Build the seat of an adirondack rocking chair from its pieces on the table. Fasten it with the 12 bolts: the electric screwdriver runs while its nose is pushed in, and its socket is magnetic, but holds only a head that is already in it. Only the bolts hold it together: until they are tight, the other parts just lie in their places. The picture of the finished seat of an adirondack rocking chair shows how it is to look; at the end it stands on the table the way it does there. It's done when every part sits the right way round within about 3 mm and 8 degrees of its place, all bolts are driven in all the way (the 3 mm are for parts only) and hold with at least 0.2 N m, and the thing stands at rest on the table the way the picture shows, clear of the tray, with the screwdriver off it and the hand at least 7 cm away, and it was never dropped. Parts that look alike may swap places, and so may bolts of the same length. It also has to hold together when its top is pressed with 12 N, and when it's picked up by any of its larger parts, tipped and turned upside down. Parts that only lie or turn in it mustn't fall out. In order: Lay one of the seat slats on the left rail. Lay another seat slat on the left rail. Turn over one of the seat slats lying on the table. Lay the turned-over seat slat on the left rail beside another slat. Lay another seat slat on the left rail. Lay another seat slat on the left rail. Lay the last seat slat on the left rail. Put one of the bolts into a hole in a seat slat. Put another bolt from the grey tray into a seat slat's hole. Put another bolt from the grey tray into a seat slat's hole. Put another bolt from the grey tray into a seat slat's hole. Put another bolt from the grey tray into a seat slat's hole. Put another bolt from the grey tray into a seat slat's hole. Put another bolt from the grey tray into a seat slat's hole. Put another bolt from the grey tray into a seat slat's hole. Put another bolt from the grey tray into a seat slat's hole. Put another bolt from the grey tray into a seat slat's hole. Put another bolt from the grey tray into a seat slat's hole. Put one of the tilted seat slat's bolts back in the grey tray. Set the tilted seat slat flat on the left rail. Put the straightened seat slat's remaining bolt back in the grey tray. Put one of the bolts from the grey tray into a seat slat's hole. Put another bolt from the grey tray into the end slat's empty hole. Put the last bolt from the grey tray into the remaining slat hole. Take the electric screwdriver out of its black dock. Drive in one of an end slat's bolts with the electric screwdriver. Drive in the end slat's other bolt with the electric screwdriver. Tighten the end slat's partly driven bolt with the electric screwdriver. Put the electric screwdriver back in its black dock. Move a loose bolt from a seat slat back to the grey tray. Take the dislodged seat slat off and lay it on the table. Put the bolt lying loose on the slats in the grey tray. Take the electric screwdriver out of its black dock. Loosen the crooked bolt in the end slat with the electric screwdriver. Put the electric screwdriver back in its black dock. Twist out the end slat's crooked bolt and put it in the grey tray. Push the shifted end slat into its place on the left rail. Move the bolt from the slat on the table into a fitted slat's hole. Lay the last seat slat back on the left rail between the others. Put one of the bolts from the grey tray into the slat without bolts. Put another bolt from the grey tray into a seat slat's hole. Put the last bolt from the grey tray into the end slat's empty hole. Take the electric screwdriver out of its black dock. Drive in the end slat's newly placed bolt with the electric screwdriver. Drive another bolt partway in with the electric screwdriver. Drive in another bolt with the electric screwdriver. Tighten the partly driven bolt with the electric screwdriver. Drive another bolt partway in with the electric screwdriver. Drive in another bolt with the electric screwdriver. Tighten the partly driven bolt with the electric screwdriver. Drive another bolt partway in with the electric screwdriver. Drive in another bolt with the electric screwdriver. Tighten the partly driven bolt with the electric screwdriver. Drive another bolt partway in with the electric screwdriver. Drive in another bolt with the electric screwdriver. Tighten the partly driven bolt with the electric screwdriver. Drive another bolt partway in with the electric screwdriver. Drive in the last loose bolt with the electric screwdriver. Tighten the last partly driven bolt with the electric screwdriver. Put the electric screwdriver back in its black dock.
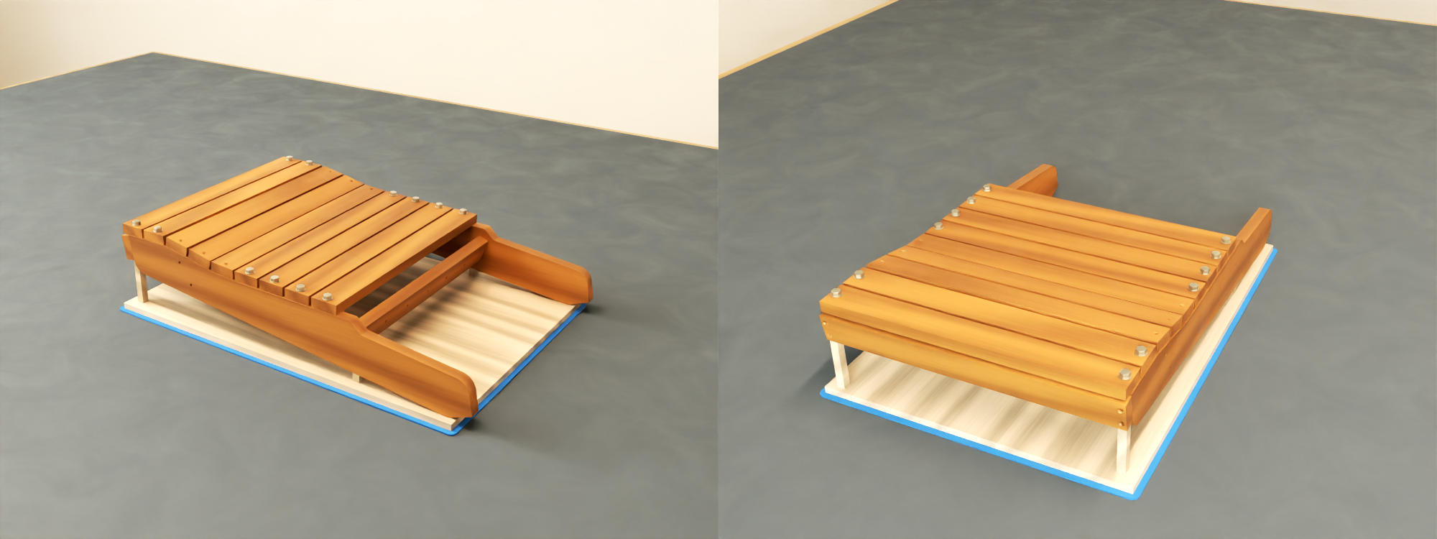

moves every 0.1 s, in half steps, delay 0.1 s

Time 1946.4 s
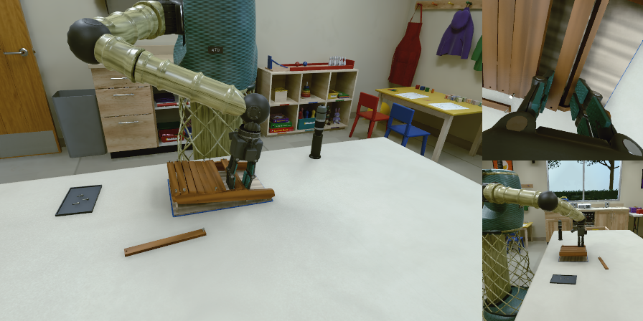C526 R499614450482598495594518528039e398517471

hold
hold
hold
hold
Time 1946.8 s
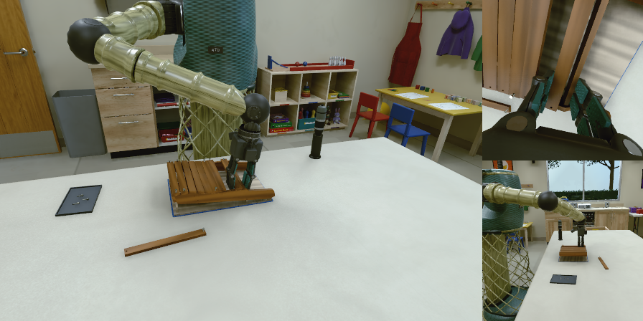C526 R499614450482598495594518528039e398517471

hold
hold
hold
hold
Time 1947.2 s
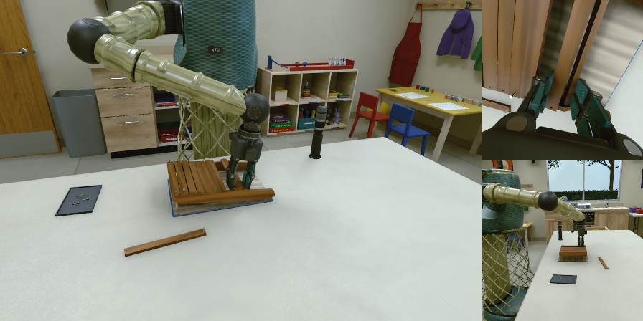C526 R499614450482598495594518528039e398517471

hold
hold
hold
hold
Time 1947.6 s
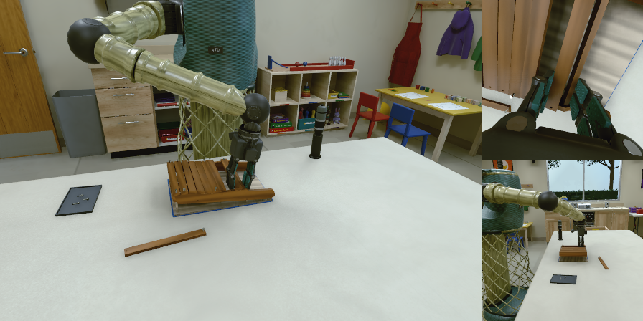C526 R499614450482598495594518528039e398517471

hold
hold
R502500500
hold
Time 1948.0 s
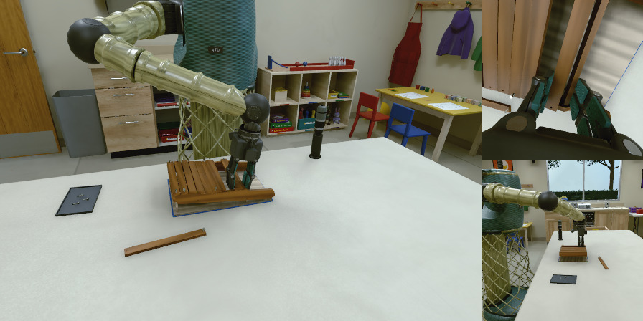C526 R499614450482598495594518528039e398517471

hold
hold
hold
hold
hold
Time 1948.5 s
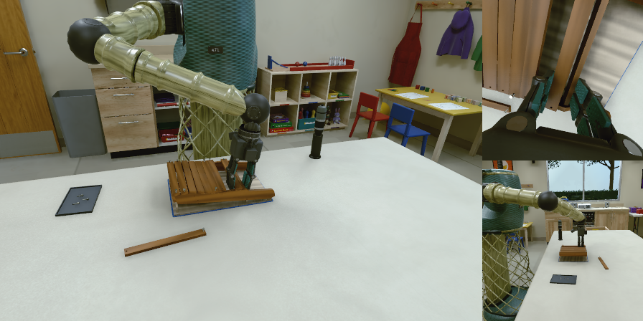C526 R499614450482598495594518528039e398517471

hold
hold
hold
hold
hold
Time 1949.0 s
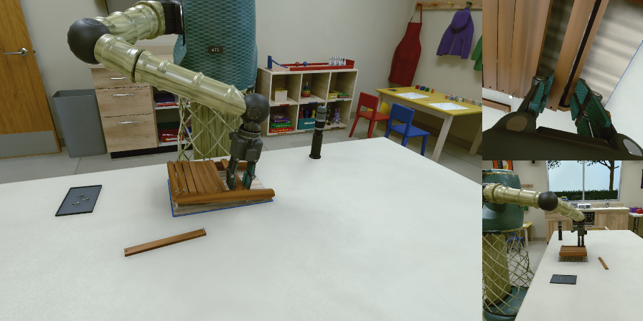C526 R499614450482598495594518528039e398517471

hold
hold
hold
hold
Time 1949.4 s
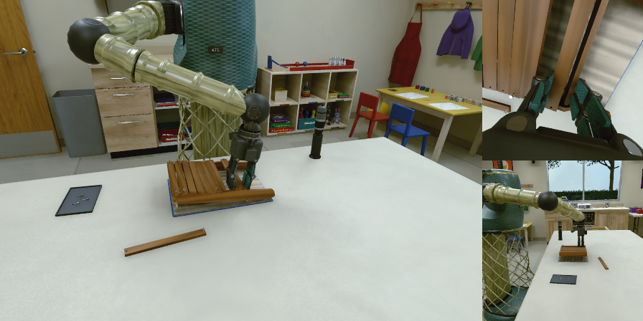C526 R499614450482598495594518528039e398517471

hold
hold
hold
hold
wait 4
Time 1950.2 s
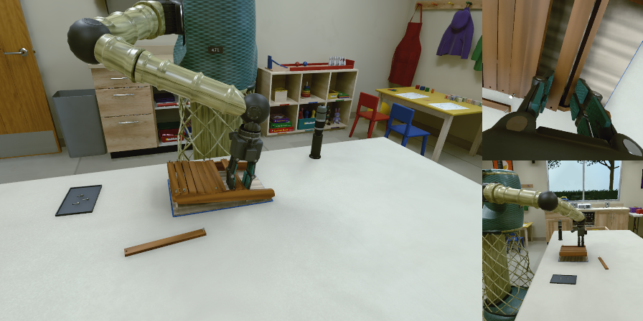C526 R499614450482598495594518528039e398517471

hold
hold
hold
hold
hold
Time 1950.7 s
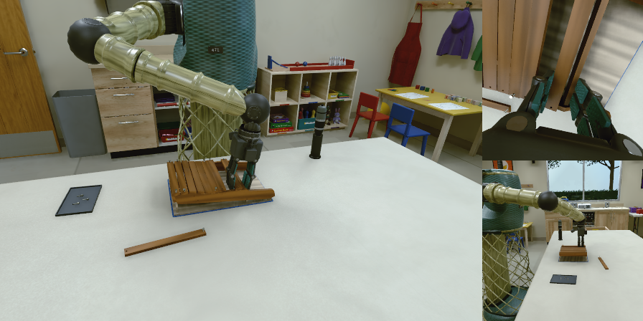C526 R499614450482598495594518528039e398517471

hold
hold
hold
hold
hold
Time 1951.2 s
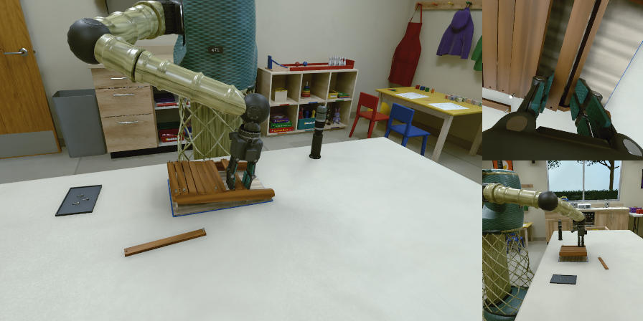C526 R499614450482598495594518528039e398517471

hold
hold
hold
hold
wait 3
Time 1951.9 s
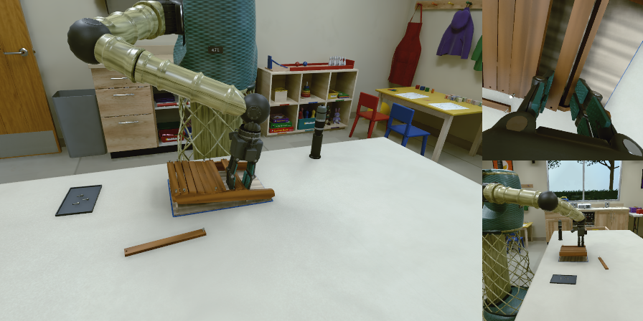C526 R499614450482598495594518528039e398517471

hold
hold
hold
hold
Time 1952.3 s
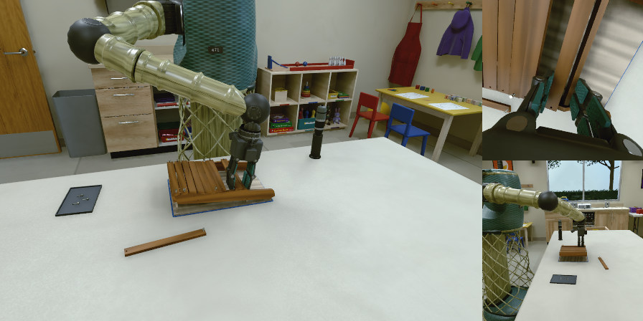C526 R499614450482598495594518528039e398517471

hold
hold
hold
hold
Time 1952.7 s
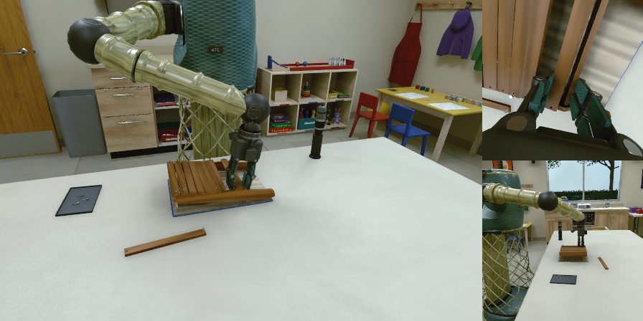C526 R499614450482598495594518528039e398517471

R502500500498500500515
R502500500498500500508
R500500500
hold
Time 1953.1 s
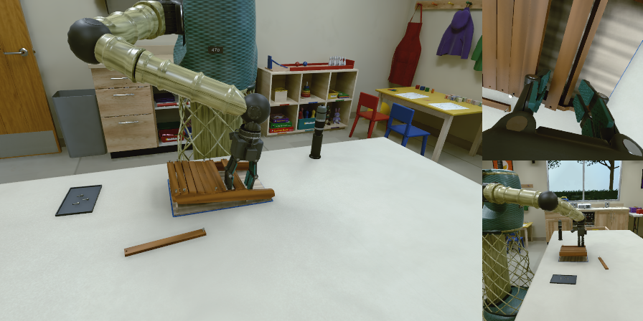C526 R500614449482598495594518528053e398517471

R498500500500500500485
hold
hold
R500500502
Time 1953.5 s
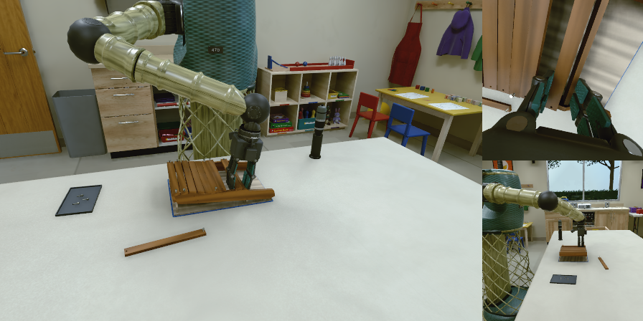C526 R499614449482598495594518528039e398517471

hold
hold
hold
hold
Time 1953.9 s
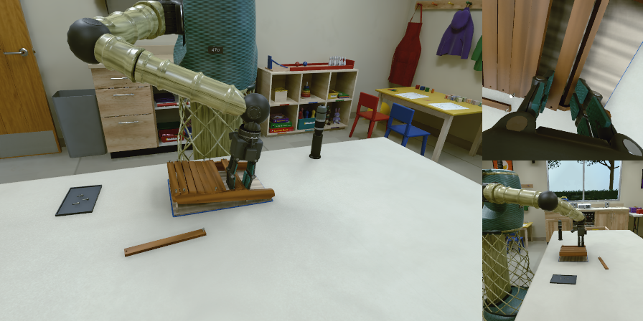C526 R499614449482598495594518528039e398517471

hold
hold
hold
hold
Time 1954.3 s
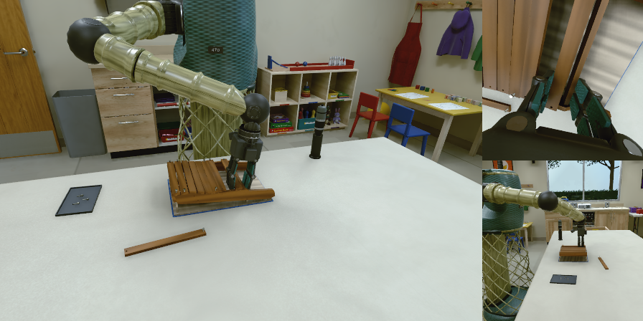C526 R500614449483598495594518528039e397517471

R500500502500500502500
hold
hold
hold
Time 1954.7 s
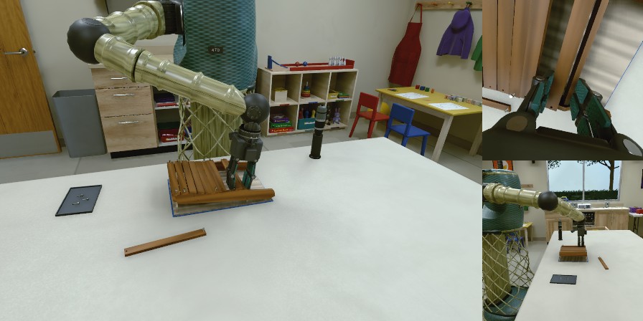C526 R500614449483598495594518528039e397517471

hold
hold
hold
hold
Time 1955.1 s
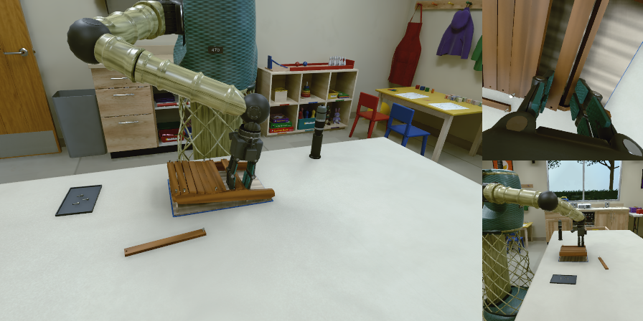C526 R500614449483598495594518528039e398517471

hold
hold
hold
hold
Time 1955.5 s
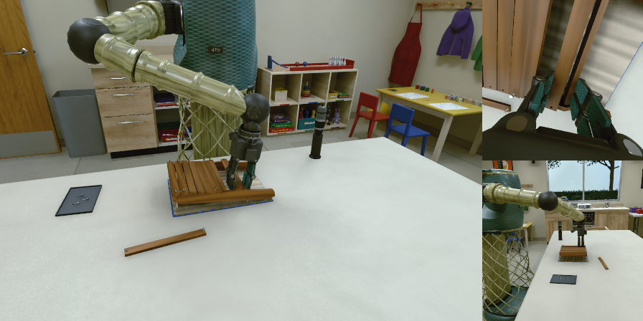C526 R500614449483598495594518528039e398517471

hold
hold
hold
hold
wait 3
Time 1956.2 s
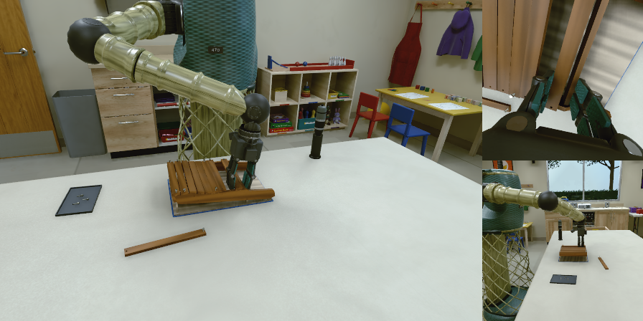C526 R500614449483598495594518528039e398517471

hold
hold
hold
hold
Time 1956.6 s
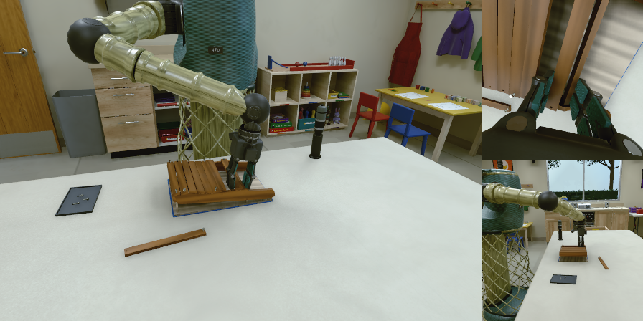C526 R500614449483598495594518528039e398517471

hold
hold
hold
hold
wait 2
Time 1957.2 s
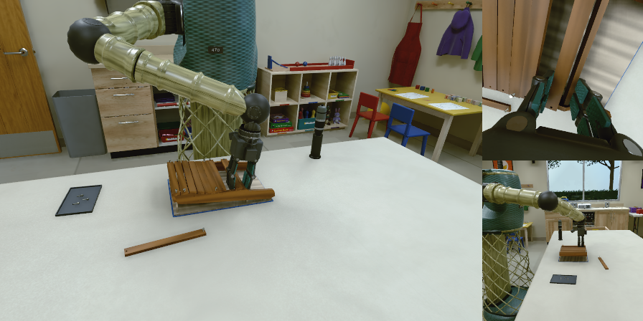C526 R500614449483598495594518528039e398517471

hold
hold
hold
hold
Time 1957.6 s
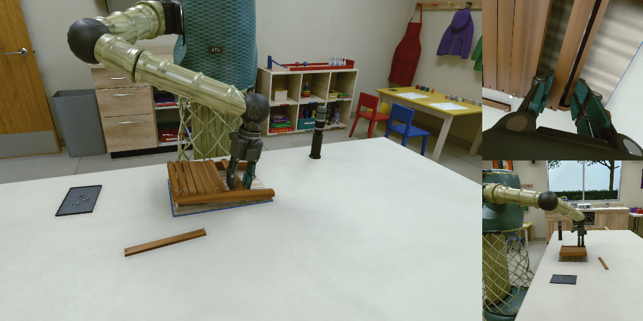C526 R500614449482598495594518528039e398517471

hold
hold
hold
hold
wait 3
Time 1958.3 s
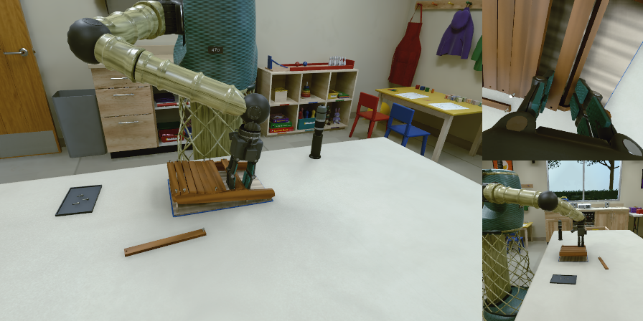C526 R500614449482598495594518528039e398517471

hold
hold
hold
hold
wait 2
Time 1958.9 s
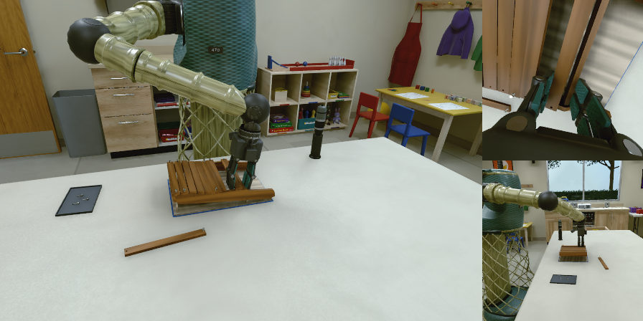C526 R500614449482598495594518528039e398517471

hold
hold
hold
hold
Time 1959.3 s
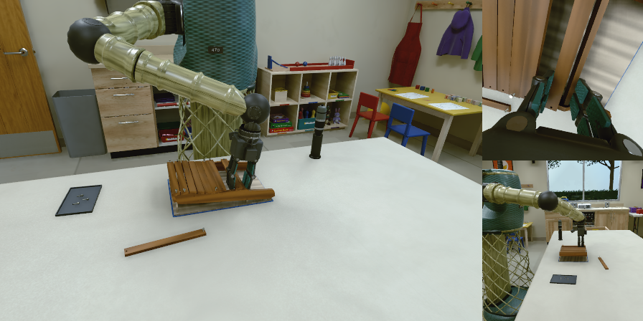C526 R500614449482598495594518528039e398517471

hold
hold
hold
hold
